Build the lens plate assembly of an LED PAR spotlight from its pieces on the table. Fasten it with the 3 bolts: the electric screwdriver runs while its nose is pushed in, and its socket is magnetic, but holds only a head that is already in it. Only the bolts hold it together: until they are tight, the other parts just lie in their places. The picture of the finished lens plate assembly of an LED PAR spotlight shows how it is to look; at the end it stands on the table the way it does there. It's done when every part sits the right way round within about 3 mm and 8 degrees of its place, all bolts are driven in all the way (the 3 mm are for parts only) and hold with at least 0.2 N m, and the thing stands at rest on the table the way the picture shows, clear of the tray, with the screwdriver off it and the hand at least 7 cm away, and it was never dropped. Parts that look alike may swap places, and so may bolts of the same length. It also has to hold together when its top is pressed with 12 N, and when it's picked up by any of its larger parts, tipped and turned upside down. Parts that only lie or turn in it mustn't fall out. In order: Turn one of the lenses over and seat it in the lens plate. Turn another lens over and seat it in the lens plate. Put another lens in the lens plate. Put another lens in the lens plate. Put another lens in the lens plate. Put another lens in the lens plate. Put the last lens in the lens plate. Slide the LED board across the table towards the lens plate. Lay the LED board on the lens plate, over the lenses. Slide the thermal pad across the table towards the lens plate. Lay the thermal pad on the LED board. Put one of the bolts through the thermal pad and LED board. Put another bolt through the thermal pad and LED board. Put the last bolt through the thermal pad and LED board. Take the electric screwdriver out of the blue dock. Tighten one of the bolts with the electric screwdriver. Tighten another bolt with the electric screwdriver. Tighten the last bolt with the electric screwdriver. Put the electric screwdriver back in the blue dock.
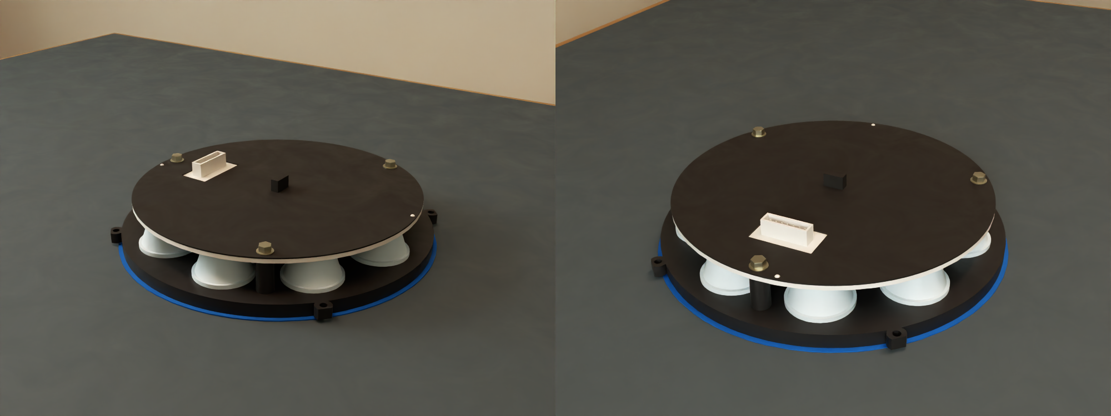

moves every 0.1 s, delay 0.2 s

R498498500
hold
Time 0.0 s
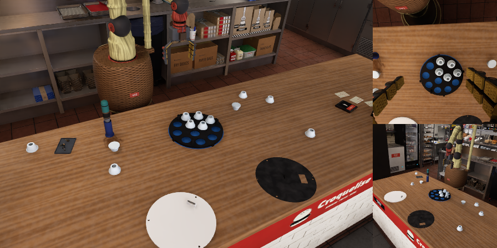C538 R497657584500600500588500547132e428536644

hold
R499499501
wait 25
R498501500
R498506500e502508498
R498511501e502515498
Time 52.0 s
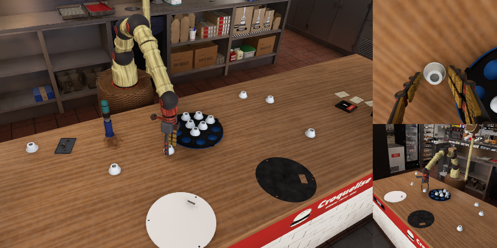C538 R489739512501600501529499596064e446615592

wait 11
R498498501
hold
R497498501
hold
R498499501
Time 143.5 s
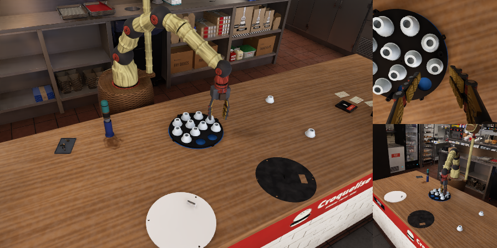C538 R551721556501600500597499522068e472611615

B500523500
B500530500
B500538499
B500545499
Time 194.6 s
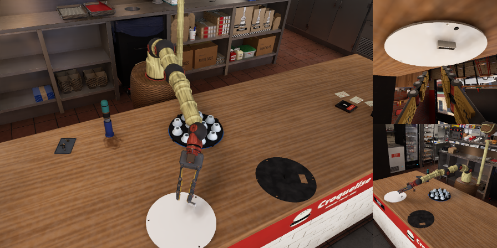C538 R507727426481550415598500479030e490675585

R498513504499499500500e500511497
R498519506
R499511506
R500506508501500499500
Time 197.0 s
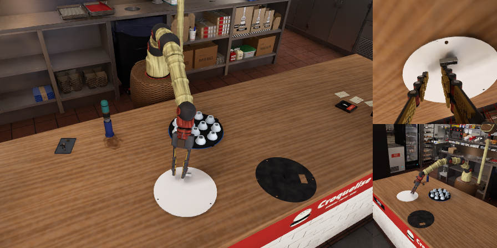C538 R501736470492592462598500479030e483635594

R493500520509500499500
R495499517507500499500
R497499514505500500500
R497498509503500500500
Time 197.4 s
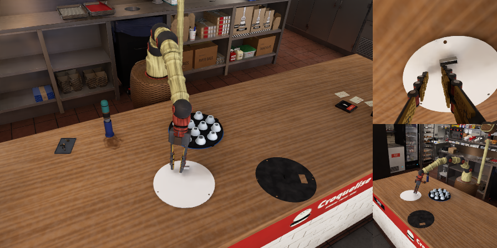C538 R499737479495597475598500479030e481633594

R498497505502500500500
R499494501
R501490499500502500500
R501487500501506500500
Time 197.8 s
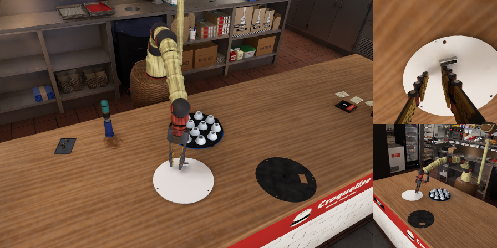C538 R498737482496598479598500479030e480633594

R502486502502512499500
R503490504503522498500
R505495506505530498500
R505500508506533497500
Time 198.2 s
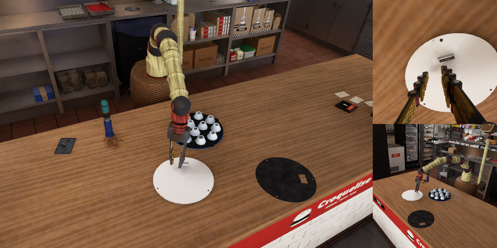C538 R498732481494598482594499467030e481634593

R504500508505534496500
R503498509504535496500
R503497509504535495500
R504499509503534495500
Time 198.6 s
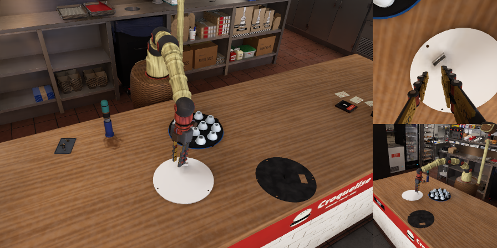C538 R500732484493599493568500426030e482639589

R502500508502531495500
R502500506502523496500
R501498504501514497500
R501499503500506499500
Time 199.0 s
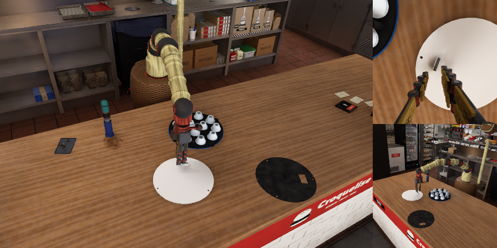C538 R502732487499600499523500403030e481640589

R500498502
R500499502500500500500
hold
hold
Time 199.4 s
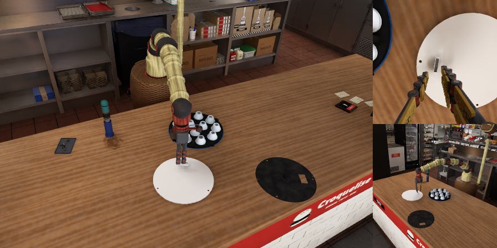C538 R502733487499600500518500402030e481640589

hold
hold
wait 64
R500498502500501500500
R502498501500503500500
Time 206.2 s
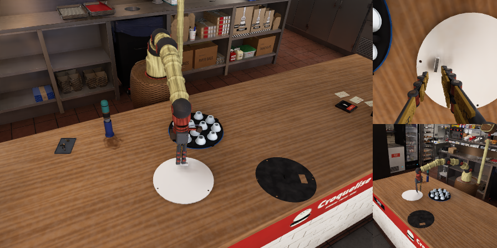C538 R502733487500600500518500402030e481640589

R504500501500505500500
R507502502500508500500
R510504502500511500500
R510505502500511500500
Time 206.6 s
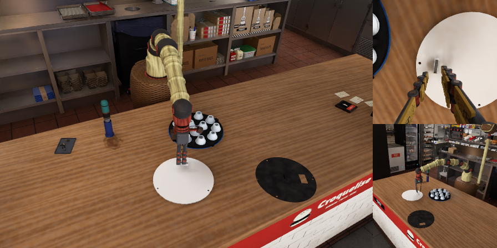C538 R504734487500600500511500401030e482642588

R508507503500509500500
R505508502499505500500
R502506501499502499500
R500504502
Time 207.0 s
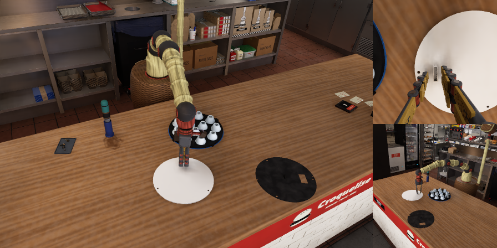C538 R507737487499600500498500400030e484644588

R499502502
hold
R500499502
R500499502500500500470
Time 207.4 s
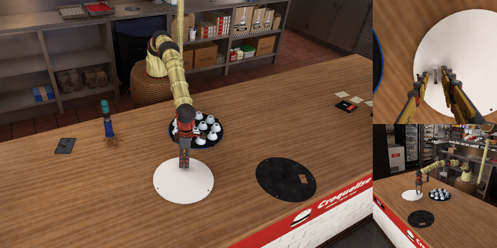C538 R507739487500600500498500400030e484645587

hold
hold
hold
hold
hold
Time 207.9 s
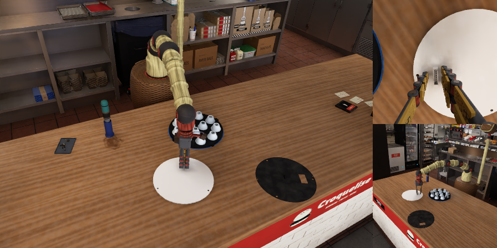C538 R507739487500600500497500400028e484645587

hold
hold
hold
hold
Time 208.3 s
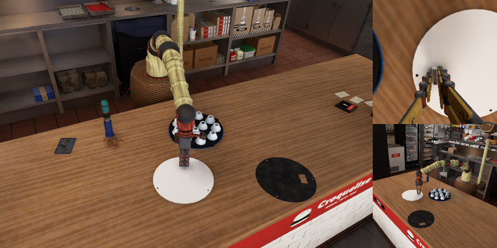C538 R507739487500600500498500400011e484645587

hold
hold
R500499502
hold
R500500502
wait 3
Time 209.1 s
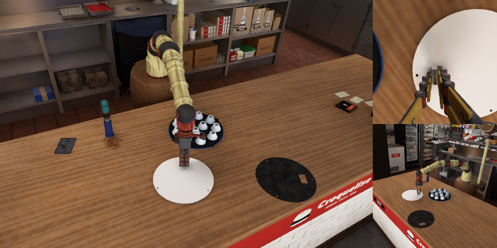C538 R507740487500600500497500400011e484645587

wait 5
R499498502
R499495502
R500490502500499500500
R501482503499496500500
R502475506499490500500
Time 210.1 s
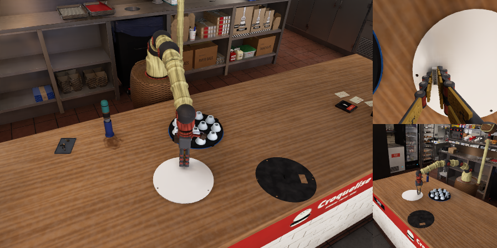C538 R507739487500600501498501400011e483645587

R502471512499482500500
R503473517499475500500
R504477520499470500500
R505482520499467501500
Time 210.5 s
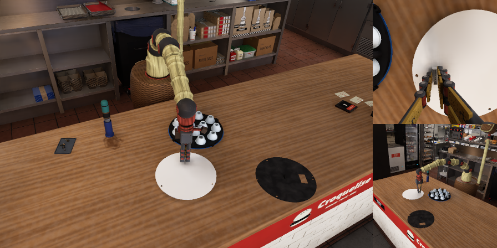C538 R508731490500600500517500402011e483635592

R505486521499465501500
R505486521499465500500
R504487521500465499500
R504488521500465499500
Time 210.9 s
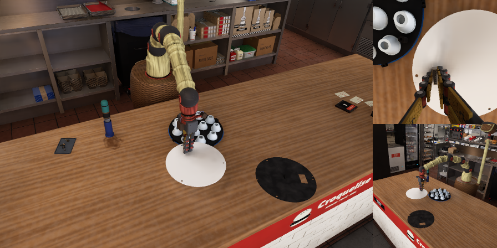C538 R510724498500600499563499422011e484625599

R503491521500465500500
R503491521499465500500
R504492521500465499500
R504493520500465499500
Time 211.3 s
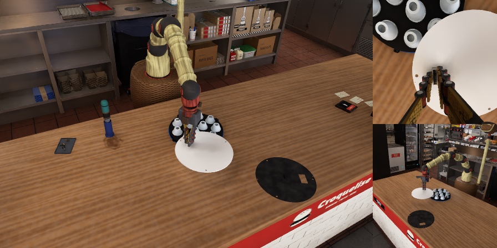C538 R512721507501600499593499464011e484617605

R503494520500465499500
R502494520500465499500
R503495521500465499500
R504495520501465500500
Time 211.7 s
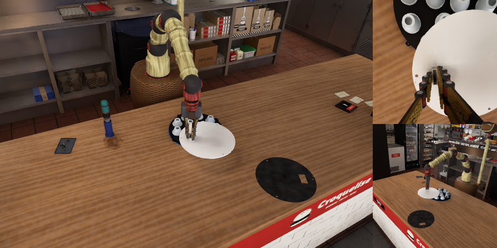C538 R514719515502600500599498516011e484611611

R505496521501465500500
R505497521501465499500
R505499522501465499500
R504501521501466499500
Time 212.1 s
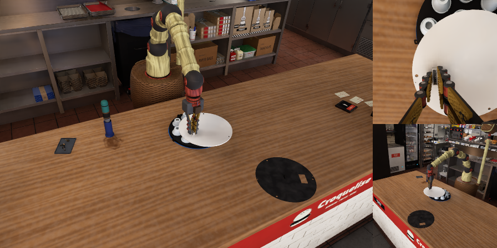C538 R517718524501600501573498568011e485606616

R504505519501467499500
R504508516501469500500
R503510514502476500500
R502509510502484499500
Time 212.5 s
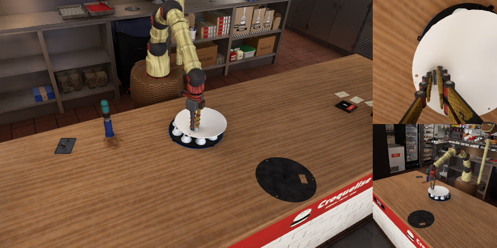C538 R519720531501600502537498593011e486604619

R500506506501492499500
R498503504501496499500
hold
R499499501501500500500
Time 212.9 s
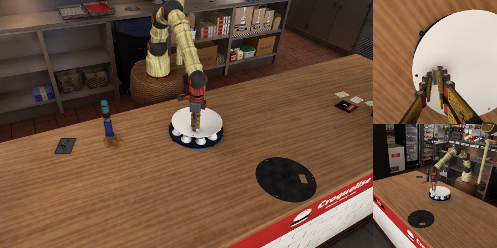C538 R520725535501600503516497599011e486605620

hold
hold
hold
hold
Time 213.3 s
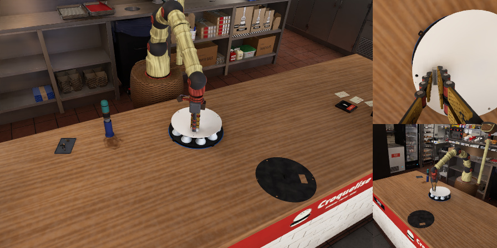C538 R520725535501600504516496599011e486605619

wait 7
R500499500
R500501500
R500503501500499500500
R499505501
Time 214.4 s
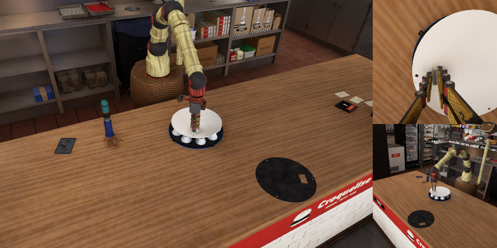C538 R520726535501600504516496599011e487605619

R500504501
R500504501
R500502501
R499501501
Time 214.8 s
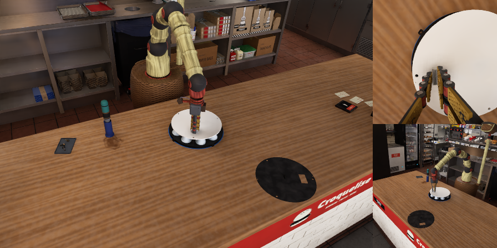C538 R520728535501600503515497599011e487606618

R499500501
R499500501
hold
hold
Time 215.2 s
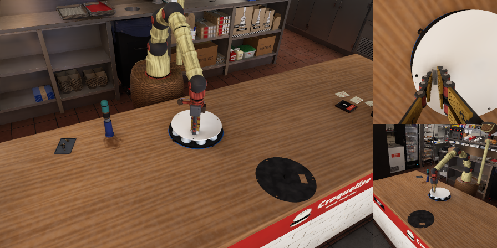C538 R520729535501600503515497599011e487607618

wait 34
R499500501500500500519
hold
hold
hold
hold
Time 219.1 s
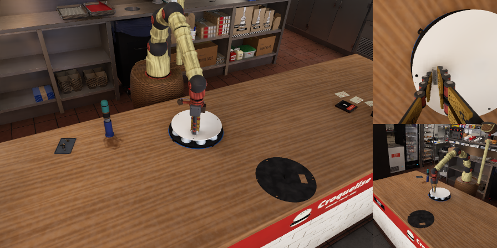C538 R520730535501600503515497599019e487607618

hold
R499498500
R500496501
R500491501
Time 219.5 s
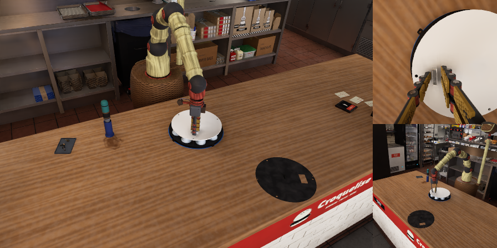C538 R520730535501600503515497599029e487607618

R500484501
R499476500
R499468501
R500462501
